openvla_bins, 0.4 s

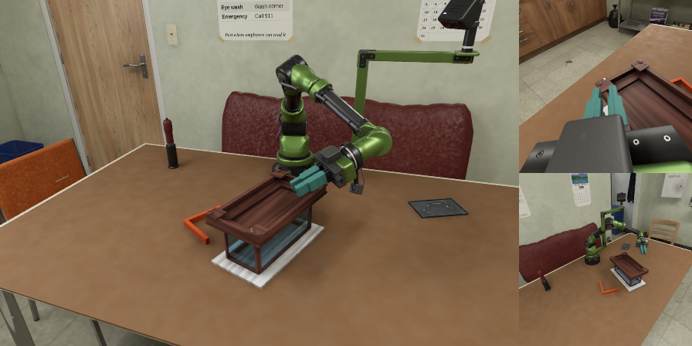R 89 32 825, -86 49 -14, -39 -47 79, 12. Camera 625, -3 -90 -43

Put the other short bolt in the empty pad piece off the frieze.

175 108 146 152 92 88 33
